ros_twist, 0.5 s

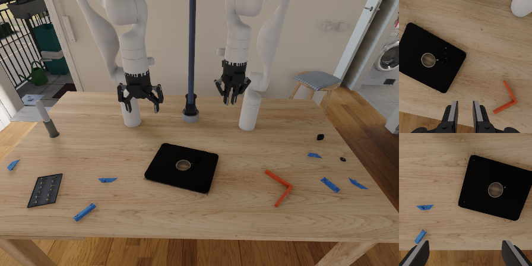R 433 -155 348, 0 0 -100, 0 100 0, 85. L 374 154 369, 0 0 -100, -24 97 0, 19. Camera 1072 28 783, -77 2 -64, 0 100 4

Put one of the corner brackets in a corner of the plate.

right_twist: {linear: {x: 0.000, y: 0.000, z: 0.000}, angular: {x: 0.00, y: 0.00, z: 0.00}}
right_gripper: {position: 0.085}
left_twist: {linear: {x: 0.032, y: 0.154, z: -0.062}, angular: {x: 0.00, y: 0.01, z: 0.71}}
left_gripper: {position: 0.019}
